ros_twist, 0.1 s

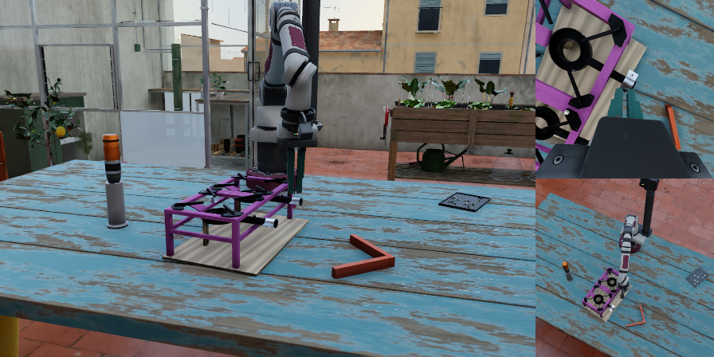R 412 153 111, -17 -5 -98, -29 96 0, 6. Camera 1343 339 364, -94 -25 -24, -26 97 1

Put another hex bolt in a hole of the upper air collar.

twist: {linear: {x: 0.021, y: 0.004, z: -0.033}, angular: {x: 0.00, y: 0.00, z: 0.00}}
gripper: {position: 0.000}
